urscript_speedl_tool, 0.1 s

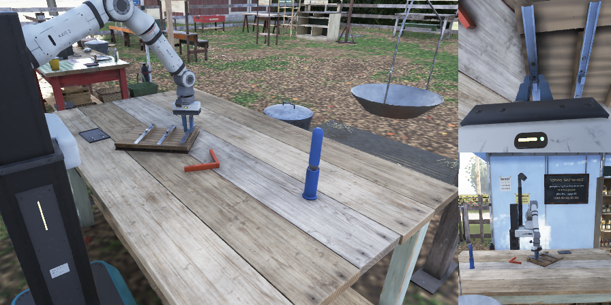R -178 517 1302, 2 100 0, -99 2 12, 16. Base. Camera 578, 0 44 90, 100 0 0

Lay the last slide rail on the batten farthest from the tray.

speedl(in_tool([0.001, 0.010, 0.024, 0.00, 0.00, 0.00]), a=5)
rq_move(254)
set_base([0.000, 0.000, 0.00])
